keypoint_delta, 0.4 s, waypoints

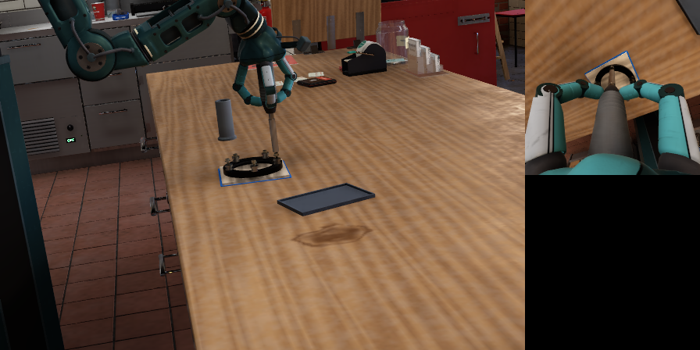R -18 294 1576, 4 100 5, -80 6 -60, 25, tips 0 -23 136, 17 10 136, -17 10 136. Base. Camera 1194, -3 27 96, 99 11 0

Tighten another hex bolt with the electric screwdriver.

R496500498493500491515500509t500513490i478491483m521497487 B500500500
